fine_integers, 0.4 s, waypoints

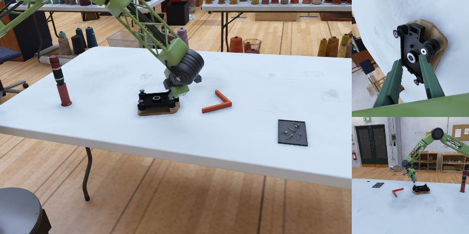R 922 -81 94, -17 72 -68, 20 -65 -73, 33. Base. Camera 751 -1187 653, 15 84 -52, 98 -21 -7
92204,-8125,9417,-22949,-3259,915,3255,0,0,0

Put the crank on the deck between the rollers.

92009,-8199,9754,-22055,-6871,153,3255,11,-9,-3
